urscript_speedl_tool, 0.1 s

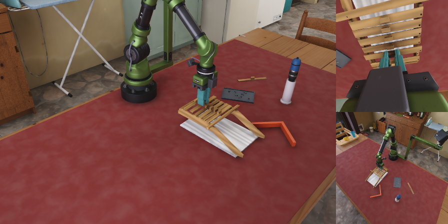R 145 665 1016, 0 100 -1, -69 0 -72, 17. Camera 771, 0 58 82, 100 -1 0

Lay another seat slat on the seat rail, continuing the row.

speedl(in_tool([0.006, -0.002, 0.029, 0.00, 0.00, 0.00]), a=5)
rq_move(216)
